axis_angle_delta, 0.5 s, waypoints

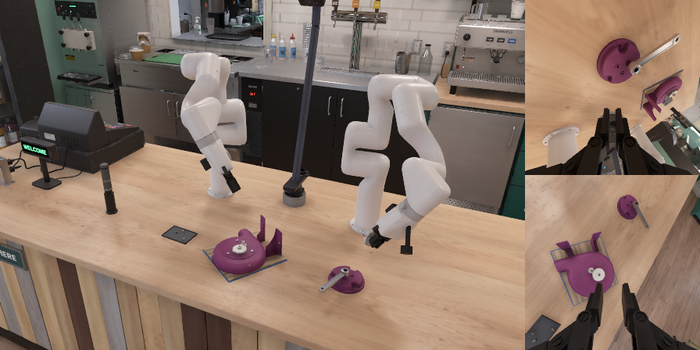R 461 -44 294, 0 53 -85, 78 53 33, 26. L 367 425 155, 1 -55 -84, 65 -64 42, 7. Camera 1584 590 962, -81 -38 -44, -43 90 0

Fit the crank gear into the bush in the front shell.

right position: 0.4 8.2 2.5; rotation: 0.52 -0.54 0.66 24.1
left position: 4.2 -13.3 3.7; rotation: -0.64 0.51 0.58 29.7; gripper: 0.0
